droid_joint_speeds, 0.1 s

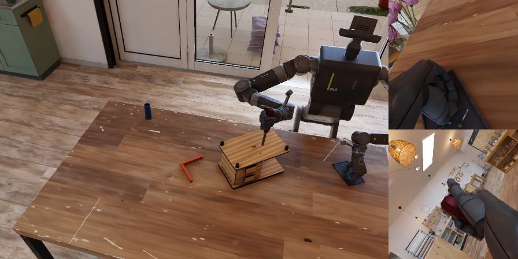R joints 44 59 -46 124 147 78 -6, 542 -334 1173, 94 19 27, 17 -98 11, 0, tips 65 97 78, 21 35 82, 6 29 70, -11 28 66, -27 40 73. L joints 37 39 -74 121 3 -85 105, 391 100 757, 12 -25 -96, -92 -39 -1, 0, tips 18 -41 104, 19 -54 106, 7 -43 67, -10 -40 60, -21 -39 54. Torso joints 282. Base. Camera 1574 -375 2065, -70 -20 -69, -27 96 -1

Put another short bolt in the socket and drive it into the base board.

[0.00, 0.00, 0.00, 0.00, 0.00, 0.00, 0.00, 1.00, 0.000, 0.000, 0.000, 0.000, 0.000, 0.000, 0.000, 0.000, 0.000, 0.000, 0.000, 0.000, 0.000, 0.000, 0.000, 0.00, 0.00, 0.00, 0.00, 0.00, 0.00, 0.00, 1.00, 0.000, 0.000, 0.000, 0.000, 0.000, 0.000, 0.000, 0.000, 0.000, 0.001, -0.006, -0.013, 0.000, 0.000, 0.000, 0.000, 0.000, 0.000, 0.00]
